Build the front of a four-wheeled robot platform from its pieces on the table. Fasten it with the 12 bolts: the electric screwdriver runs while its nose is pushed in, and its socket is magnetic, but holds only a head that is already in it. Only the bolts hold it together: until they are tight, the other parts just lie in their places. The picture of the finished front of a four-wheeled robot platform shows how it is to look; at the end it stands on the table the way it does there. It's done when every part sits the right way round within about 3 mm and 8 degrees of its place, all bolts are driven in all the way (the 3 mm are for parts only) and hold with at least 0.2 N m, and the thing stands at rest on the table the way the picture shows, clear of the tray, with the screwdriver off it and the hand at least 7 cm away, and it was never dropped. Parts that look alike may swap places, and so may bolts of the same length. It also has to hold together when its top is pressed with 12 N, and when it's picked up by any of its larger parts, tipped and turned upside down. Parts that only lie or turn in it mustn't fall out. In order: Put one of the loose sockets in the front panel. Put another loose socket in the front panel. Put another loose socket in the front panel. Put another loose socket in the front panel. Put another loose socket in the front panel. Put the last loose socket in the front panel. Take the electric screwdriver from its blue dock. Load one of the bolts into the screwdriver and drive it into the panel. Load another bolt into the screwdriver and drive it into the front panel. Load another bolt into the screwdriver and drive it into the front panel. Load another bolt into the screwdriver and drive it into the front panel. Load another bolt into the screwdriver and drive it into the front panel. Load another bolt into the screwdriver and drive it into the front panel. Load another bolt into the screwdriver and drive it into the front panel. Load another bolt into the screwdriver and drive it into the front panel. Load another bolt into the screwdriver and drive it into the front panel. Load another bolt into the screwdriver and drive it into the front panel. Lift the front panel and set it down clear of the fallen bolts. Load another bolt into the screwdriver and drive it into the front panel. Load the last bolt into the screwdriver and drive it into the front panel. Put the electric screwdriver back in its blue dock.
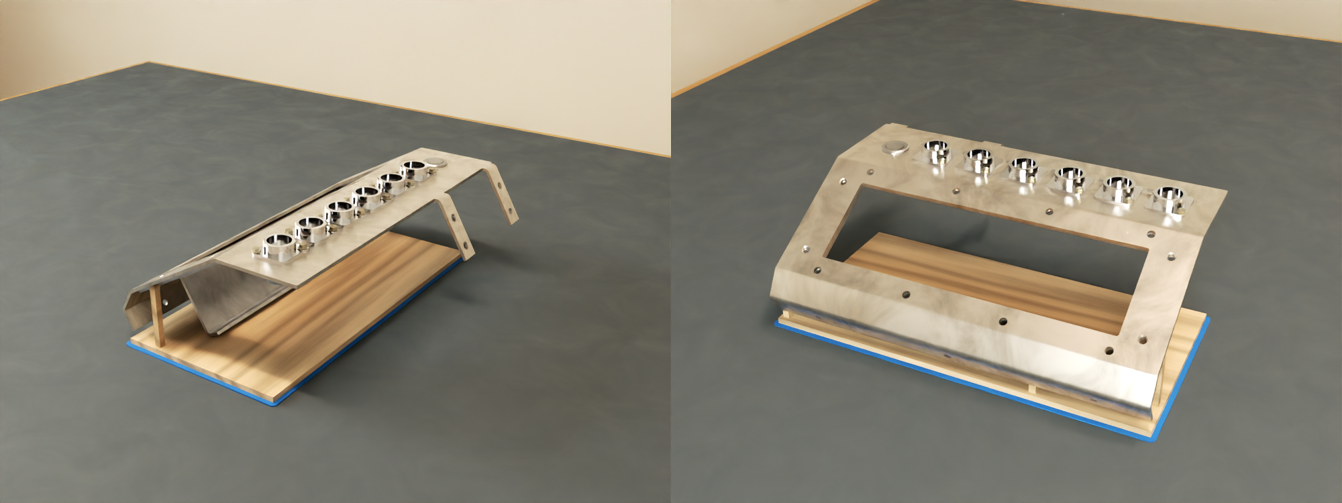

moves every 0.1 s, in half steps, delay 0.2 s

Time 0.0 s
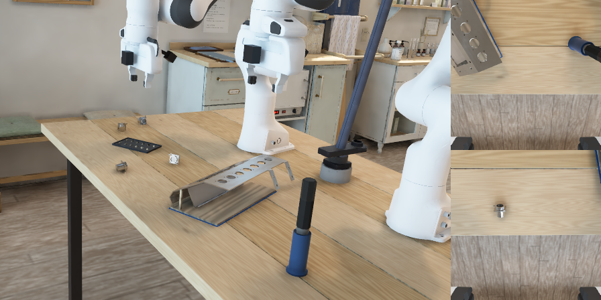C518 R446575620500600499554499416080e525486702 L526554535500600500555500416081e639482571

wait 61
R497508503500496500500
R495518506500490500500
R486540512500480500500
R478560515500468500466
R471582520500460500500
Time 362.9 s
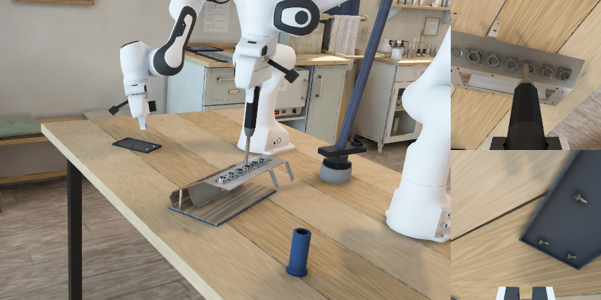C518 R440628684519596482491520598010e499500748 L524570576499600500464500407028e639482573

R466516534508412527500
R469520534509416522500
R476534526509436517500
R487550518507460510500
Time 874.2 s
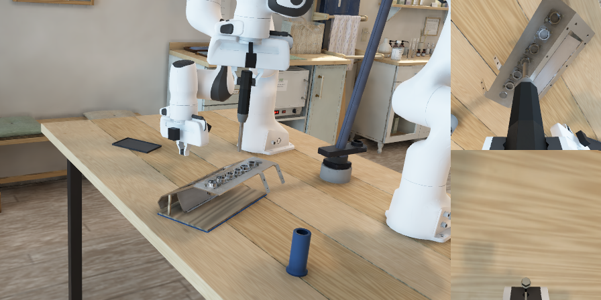C518 R479634647510599491565486425002e502493712 L517559572500600502400500500028e635483579

R505452491481560439500 L463480588
R507450490485558434500 L464482589500500500500
R508452491491554430500 L465482588
R508452491496550425500 L465480588
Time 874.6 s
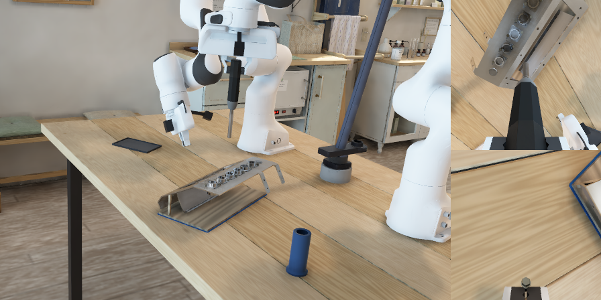C518 R481624645539585464511457410002e494501741 L510555592500600502400500499028e626483576

R507452490498544422500 L465482588
R507450490501538419500 L464484589
R508450491504532416500 L464484586
R509452490506526416500e476554538 L465482588
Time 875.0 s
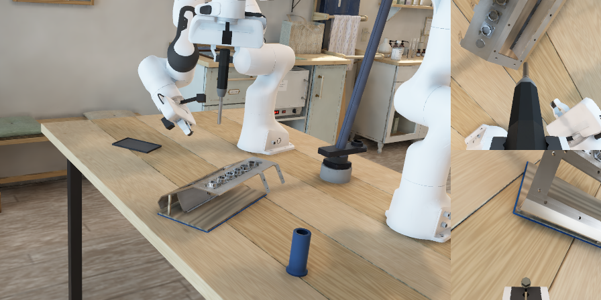C518 R483615644559561446463462416002e491509753 L503552609500600502400500499028e618485573

R522462479504518433500 L468484582e428534493
R540474463501508460500 L471492576501502499500
R545486460499502483500 L478502553
R533492470 L490514526500500500500
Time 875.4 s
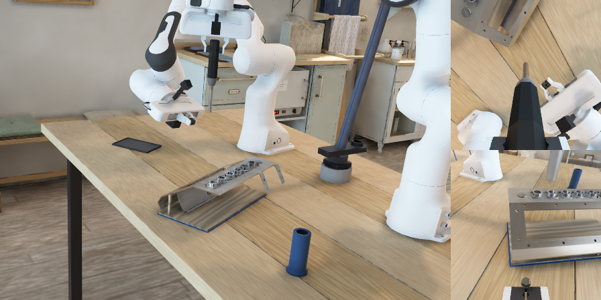C518 R487605640572524435433497426002e486520759 L495548629500600501400500499028e599493571

R516496485 L497514506
R508498494 L501508499
hold
hold
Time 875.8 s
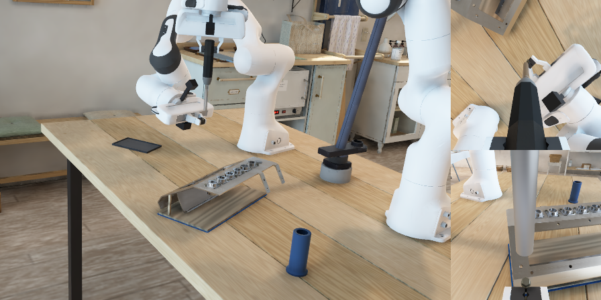C518 R492604635573521434433500426002e484521758 L493551634501600502400501500028e596495572

hold
Re501492493
R500502500e507466469
Re515438443
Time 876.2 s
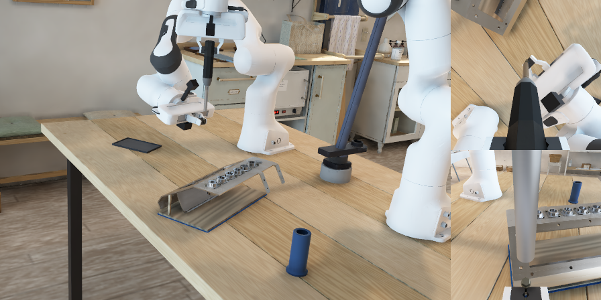C518 R493604634573521434433500426002e484520758 L493551634500600502400501499028e596495572

Re522428425
Re528430420
Re531438417
Re533444417
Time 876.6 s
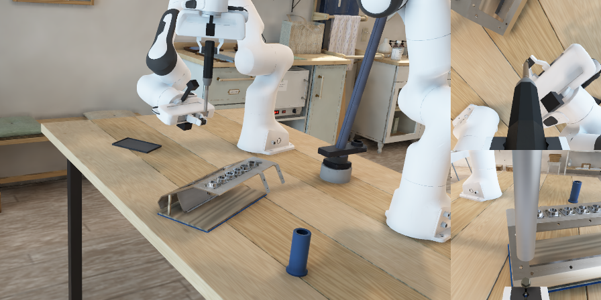C518 R493604634572521434433500426002e487510748 L493551634501600502400501500028e596495572

Re535454418
Re535462424
Re532470429
Re530478438
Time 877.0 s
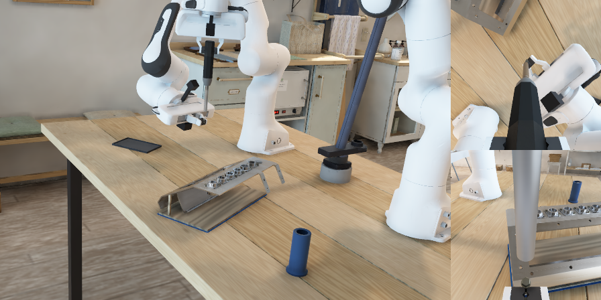C518 R493604634572521434433500426002e494498731 L493551634501600502400501499028e596495572

Re526484445
Re525488452
Re521492462
hold
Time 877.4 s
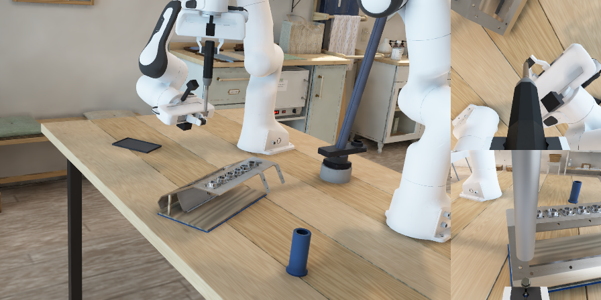C518 R493604634572521434433500426002e501493717 L493551634501600502400501499028e596495572

R500500500
hold
hold
hold
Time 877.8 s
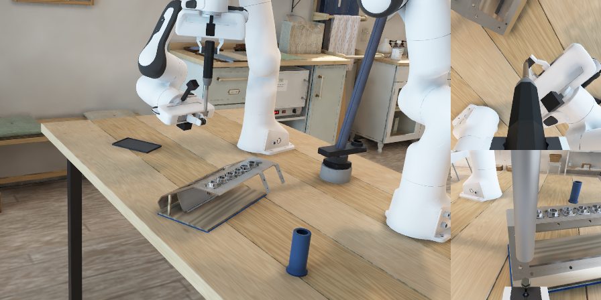C518 R493604634573521434433500426002e503492712 L493551634500600502400501499028e596495572

R500500500
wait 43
L499500499
L499508499
L497516500
L497520503
L497520503
L499512501
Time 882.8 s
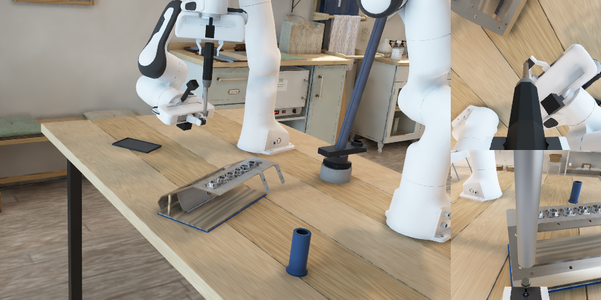C518 R493604634573521434433500426002e503492712 L493553634501600502400501499028e596495571

hold
hold
hold
hold
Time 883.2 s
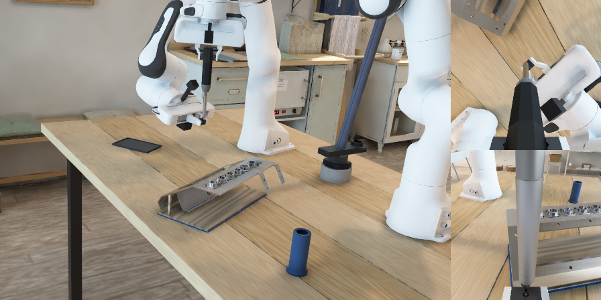C518 R493604634573521434433500426002e503492712 L492556634500600502400501500028e595496571

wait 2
L500500500
L500502500
L501504499
L501504499
L500502500
R500498500
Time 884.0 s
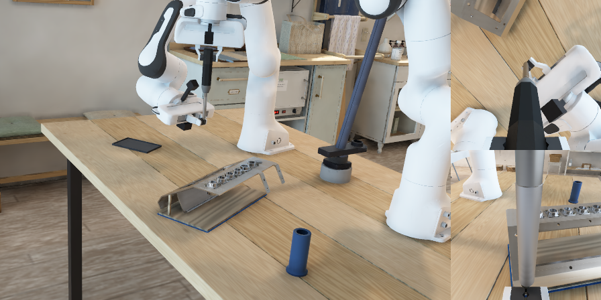C518 R493604634573521434433500426002e503492712 L493556634501600502400501499028e595496571

hold
hold
L500502500
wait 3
L501500501
hold
hold
L500502500
hold
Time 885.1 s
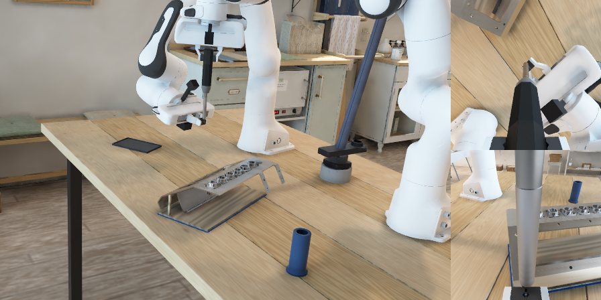C518 R493604634573521434433500426002e503492712 L493556634500600501400500499028e595495571

hold
hold
hold
hold
hold
hold
L499500501
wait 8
L500500500500498500500
L500500500500492500500
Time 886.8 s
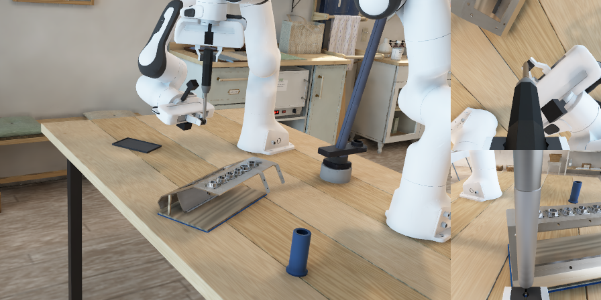C518 R493604634573521434433500426002e503492712 L493557634501600502400501499028e595496571

L499500501500486500500
L499500501500482500500
L501500501500482500500
L501500501501480501500
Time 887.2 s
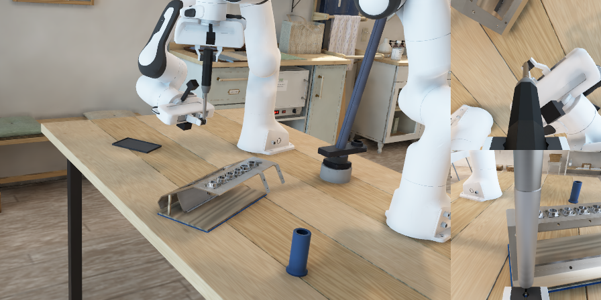C518 R493604634573521434433500426002e503492712 L492557634501600501400501492028e595496572

L500500503500480500500
L499500501500480500500
L500500500503486500500
L500500500503496500500
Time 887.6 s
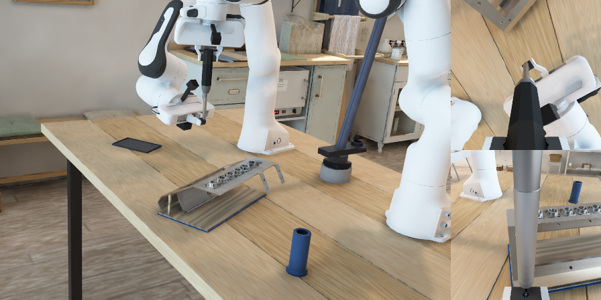C518 R493604634573521434433500426002e503492712 L492557634500600501403501475028e595496572

L500500500500504500500
hold
L500500500
hold
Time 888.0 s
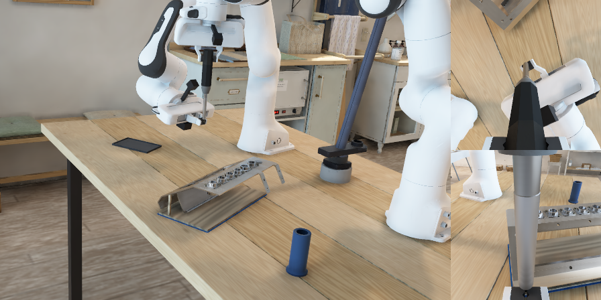C518 R493604634572521434433500426002e503492712 L492557634500600501403500475028e595495572

hold
hold
R500500500500500500514
R500500500500500500508
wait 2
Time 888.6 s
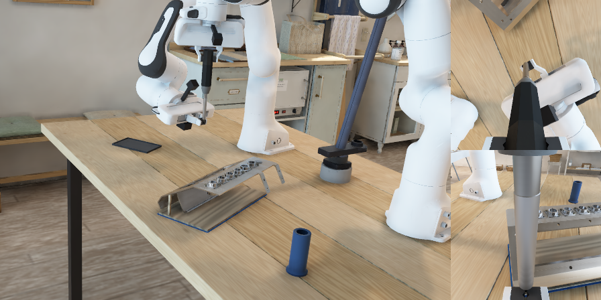C518 R493604634572521434433500426004e503492712 L492557634500600501403501475028e595495572

hold
hold
hold
hold
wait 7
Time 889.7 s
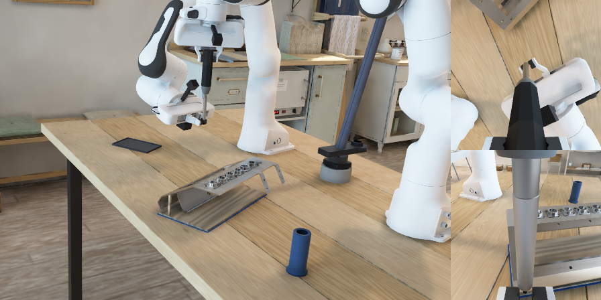C518 R493604634573521434433500426009e503492712 L492557634500600501403501475028e595495572

hold
hold
hold
hold
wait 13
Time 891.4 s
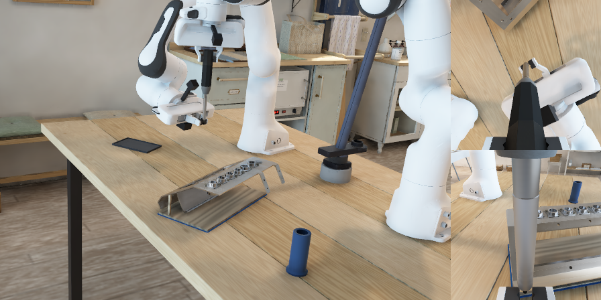C518 R493604634573521434433500426009e503492712 L492557634500600501403501475028e595495572

hold
hold
hold
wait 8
R496500504 L501492499
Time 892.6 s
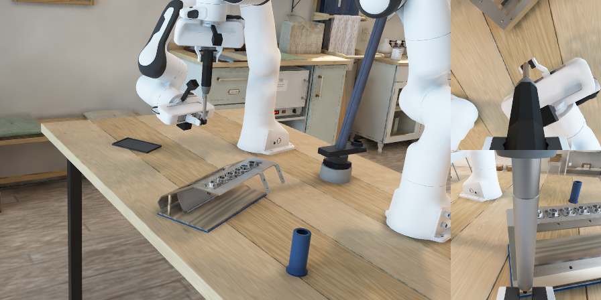C518 R493604634573521434433500426009e503492712 L492557634500600501403501475028e595495572

R486500512 L501480496
R470494524503500503540 L512478481
R450484533509500508540 L535494450
R440462529521500522540 L554510427
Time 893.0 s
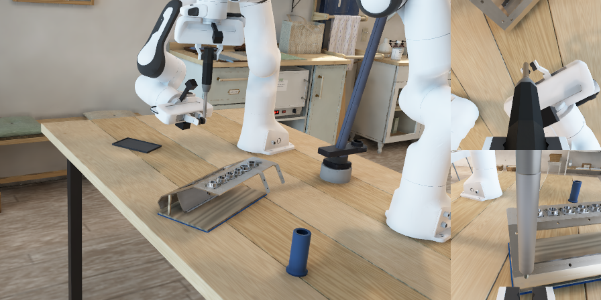C518 R490603637572522435433500426009e503492713 L493554633500600501403501475028e597494572

R444436511534500540540 L562518415
R450416495545500552540 L563520414
R457414490546498553534 L566522414500498500500
R466426490540498545500 L566522414
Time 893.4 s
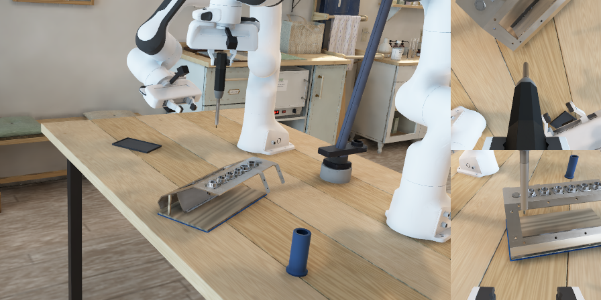C518 R479594640565547440433500426054e517486711 L504557619500600502403501475028e611487572

R476450491528500531500 L566522414
R487472493516500518500 L562524418
R496490496506500508500 L555528426500500500500
R500496497502500504500 L542530443
